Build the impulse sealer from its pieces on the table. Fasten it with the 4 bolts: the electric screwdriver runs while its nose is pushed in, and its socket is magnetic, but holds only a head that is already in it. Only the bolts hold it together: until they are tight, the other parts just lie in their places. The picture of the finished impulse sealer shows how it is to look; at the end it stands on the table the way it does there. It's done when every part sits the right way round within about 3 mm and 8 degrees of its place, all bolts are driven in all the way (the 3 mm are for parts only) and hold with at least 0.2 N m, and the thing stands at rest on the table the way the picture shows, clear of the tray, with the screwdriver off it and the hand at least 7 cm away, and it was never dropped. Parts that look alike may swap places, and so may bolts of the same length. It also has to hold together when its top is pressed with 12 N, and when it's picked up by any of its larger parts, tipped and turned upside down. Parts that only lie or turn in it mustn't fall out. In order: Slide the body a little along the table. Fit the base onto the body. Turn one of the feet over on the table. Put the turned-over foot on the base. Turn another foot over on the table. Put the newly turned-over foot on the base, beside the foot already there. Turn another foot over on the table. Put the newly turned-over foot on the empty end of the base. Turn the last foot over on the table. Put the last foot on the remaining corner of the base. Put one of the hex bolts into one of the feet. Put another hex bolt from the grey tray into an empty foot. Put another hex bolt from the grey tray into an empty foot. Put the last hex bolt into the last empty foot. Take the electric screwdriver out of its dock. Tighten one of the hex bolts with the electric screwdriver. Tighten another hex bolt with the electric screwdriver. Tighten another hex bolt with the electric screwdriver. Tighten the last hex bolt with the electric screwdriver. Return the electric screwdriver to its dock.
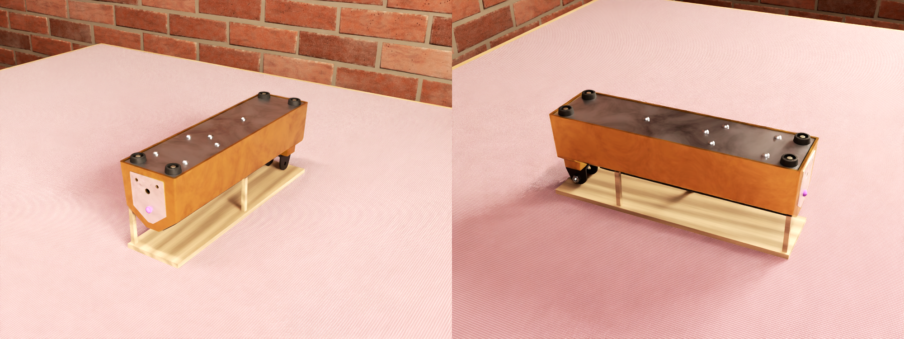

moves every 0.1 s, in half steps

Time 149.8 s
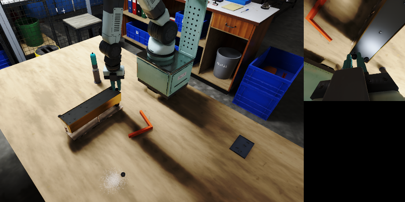C544 R464665440504600503400504497018e480529456

R499510501
R500512500
R500512500
R500512500
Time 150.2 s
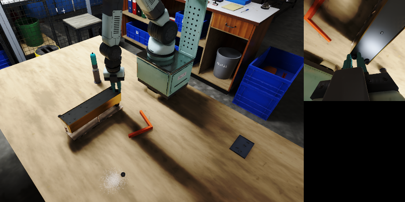C544 R464668440504600503400504497018e478531454

R500510500
R500510500
R501510499
R501508499
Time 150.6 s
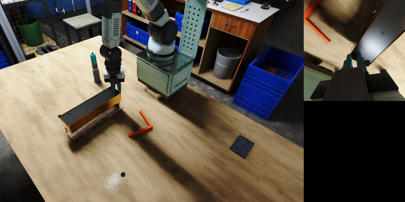C544 R464670440504600503400504497018e477533452

R499504499
hold
R500502500
R500504500
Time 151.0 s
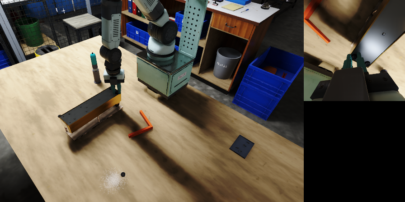C544 R463671440504600503400504497018e476533452

R500504500
R500500500
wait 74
R500500500500500500515
R500500500500500500509
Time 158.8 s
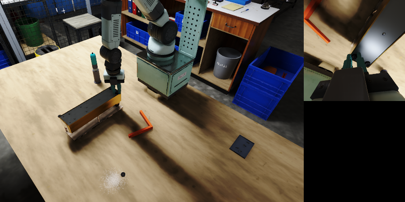C544 R464671440504600503400504497018e476533452

hold
hold
R500500500500500500509
R500496500
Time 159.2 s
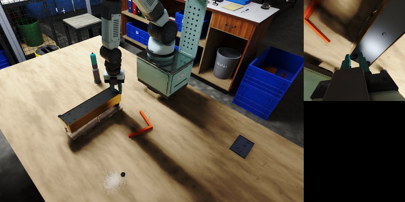C544 R464671440504600503400504497029e476533452

R500490500
R499484499500504497500
R496480499501508496500
R490474496503514494500
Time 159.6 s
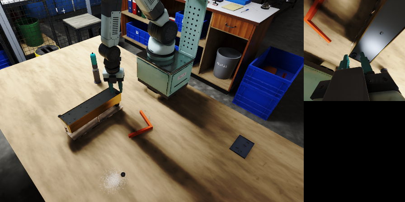C544 R463668440505600504400505500036e478531454

R486470495503522491500
R479470494502530489500
R472474495502534486500
R467480494502534486500
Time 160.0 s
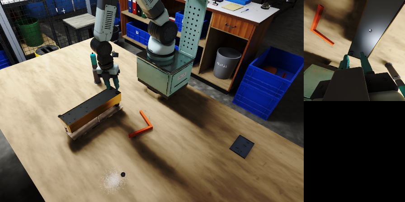C544 R459662438514599504403513520036e477530459

R466486493502534486500
R463490490502536486500
R460494490504536487500
R459498491504534487500
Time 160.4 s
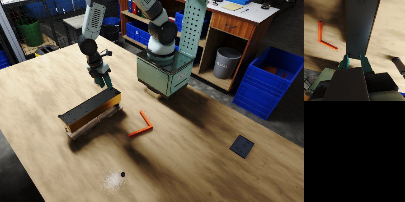C544 R452659437523597501411521542036e471532460

R460504490501534487500
R459506489502536486500
R460508490502536486500
R462508491502534489500
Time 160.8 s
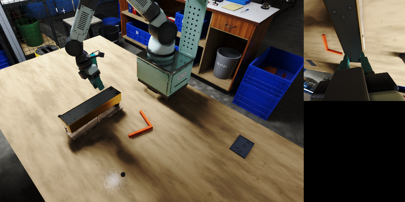C544 R443660434534594495430528565036e464538460

R460510490504534487500
R461510488502534486500
R461512488502536486500
R463512490501536487500
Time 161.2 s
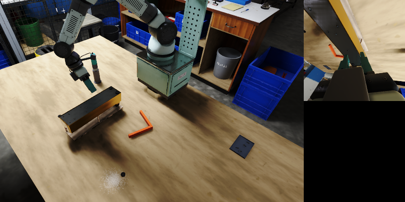C544 R434662432541591488452532582036e457545460

R463514490502536486500
R464514491504534487500
R464516491504534487500
R463516493501534487500
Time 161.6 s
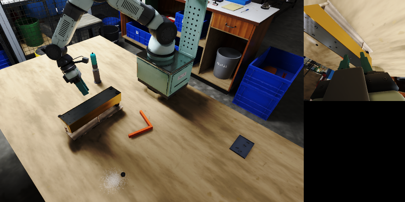C544 R427665430545587480475534591036e450553460

R460516493501536487500
R462516491502534489500
R464518491504534487500
R466518490502536486500
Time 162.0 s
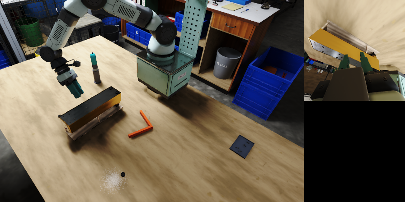C544 R418669428547583469506532594036e444561462

R466518490502536486500
R463520490502536486500
R463520490502534489500
R466520493502534489500
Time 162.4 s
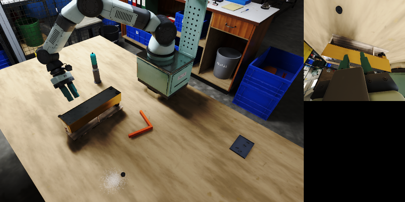C544 R411673426545579458533529590036e440568463

R466522493502536486500
R466522490502536486500
R466522490502534489500
R464524491502536489500
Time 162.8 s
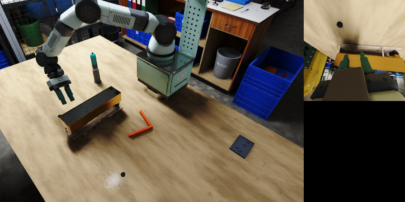C544 R404677424541575449557522579036e436576465

R464524491502536486500
R467524491502536486500
R469526492502536486500
R469526492502534489500
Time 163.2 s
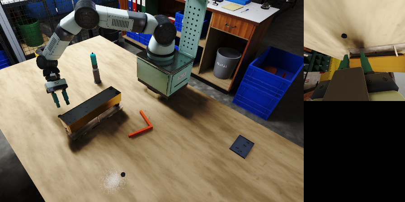C544 R397682422535573441576515564036e434583467

R469528492502534489500
R471528492504536487500
R474528492502534486500
R481526493502528489500
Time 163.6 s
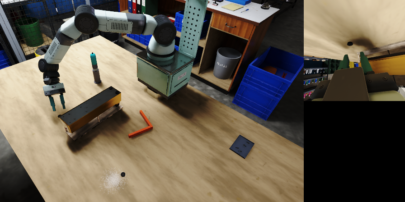C544 R390688420525571435592504540036e432589468

R487520496501522493500
R491512497501514496500
R496506499
R499502499500502500500
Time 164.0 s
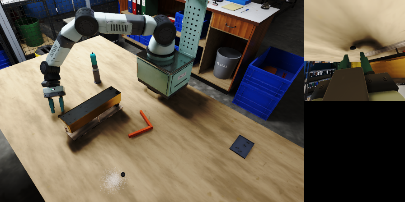C544 R388691420521571433596500529036e432591468

hold
hold
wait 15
R500500500500500500496
R500504497
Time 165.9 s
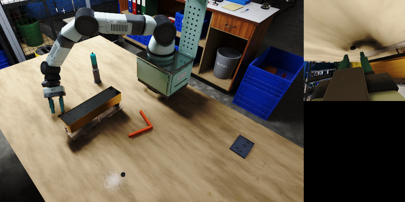C544 R388692419521571433596500529035e432591468

R500512494
R501520493500500500496
R504524493
R503520494
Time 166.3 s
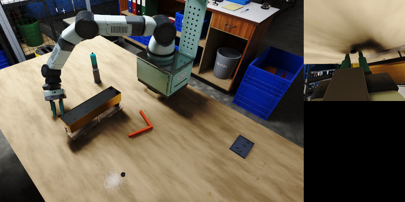C544 R389696418521571433596500529028e431594467

R501512496
R500508497
R500504500
hold
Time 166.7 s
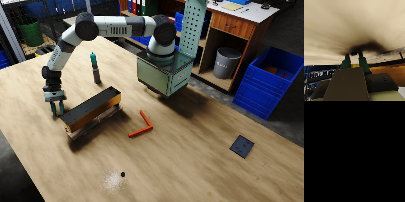C544 R389697418521571433596500529028e431596467

R500500500500500500496
R500500500
R500500500500500500496
hold
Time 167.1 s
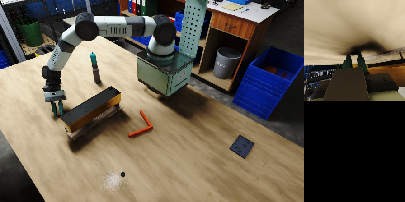C544 R389697418521571433596500529020e431596467

R500500500500500500496
hold
R500500500500500500496
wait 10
R500498500
R501494501501500501500
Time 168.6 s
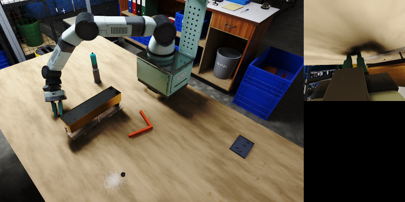C544 R389697418521571433596500529018e431596467

R500492503509500503500
R499494501516500504500
R497498503524500506500
R499504504531500510500
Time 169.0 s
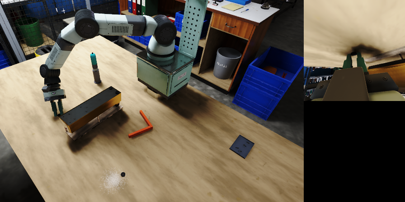C544 R388696418518580442596500529018e433591463

R497504506536500512500
R499504504537500510500
R497502506537500510500
R499504507539500512500e539490427
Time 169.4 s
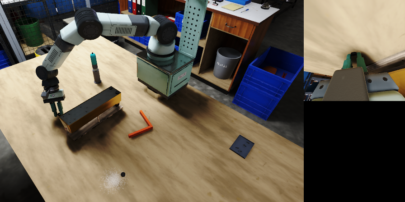C544 R388697419512592463596500529018e439586450

R497504509537500513500
R499502507536500512500
R499502507534500510500
R500502503533500509500
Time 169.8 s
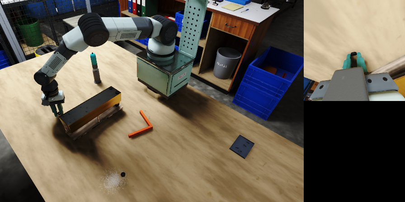C544 R388697421503600491596500529018e447586436

R500504497524500506500
R501504490513500504500
R502506489506500503500
R507506487
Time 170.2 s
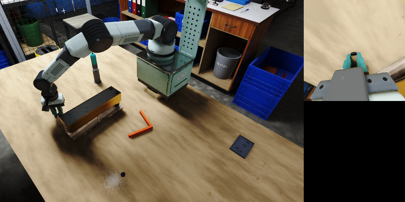C544 R388698419500600501596500529018e452589430

R507504487
R507506484
R507508484
R507508484
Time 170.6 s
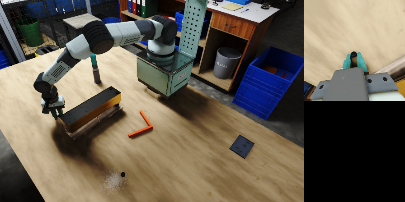C544 R389699416499600501596500529019e453590428

R505510483
R504508484
R504504487
R504502487
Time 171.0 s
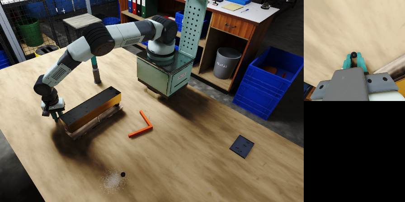C544 R390700413500600500596500529018e453592427

hold
R501502496500500500514
R501502496500500500509
hold
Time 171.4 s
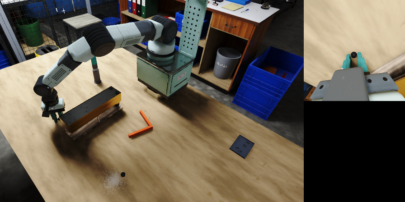C544 R390700413500600500596500529029e454592427

hold
R499502501
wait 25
R499500504
R497498509
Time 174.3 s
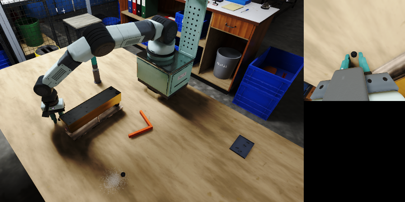C544 R390700413500600500596500529027e454592427

R498498511
R497498509
R497500506
hold
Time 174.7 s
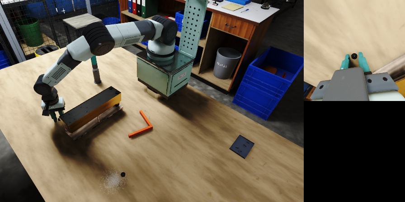C544 R390700414500600500596500529027e453591428

hold
R500500500500500500496
hold
R500500500500500500496
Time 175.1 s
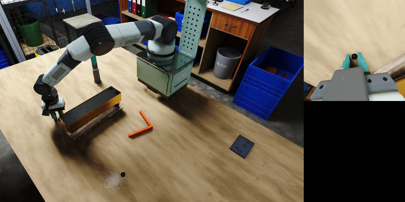C544 R390700414500600500596500529023e453591428

hold
R500500500500500500496
hold
R500500500500500500496
hold
R500500500500500500496
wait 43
R500498500
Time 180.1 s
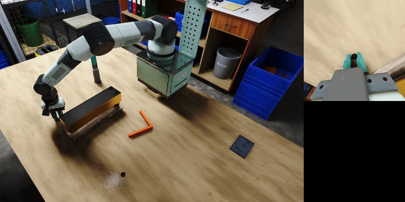C544 R390700414500600500596500529018e453591428

R501494501
R501486501500498500500
R503474497500496500500
R505460491500492500500
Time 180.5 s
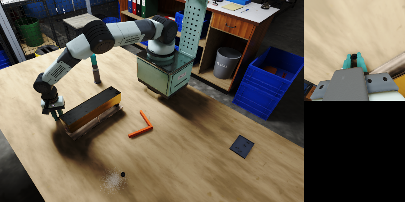C544 R390697414500600500595500530018e454589428

R511440486500484500500
R519424480501478499500
R526412469501474499500
R531412464500470500500
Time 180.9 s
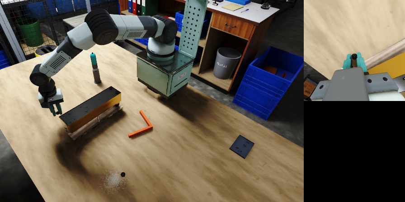C544 R394682410500600500590500544018e459577426

R540412458500468500500
R544422456501470499500
R547440450501470499500e546460486
R547460450500472500500
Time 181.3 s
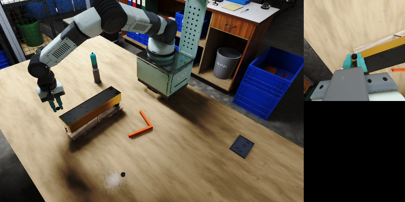C544 R401667402500600501579500561018e469565425

R537486461500478500500
R526504472500482500500
R514510485
R505506494499496499500
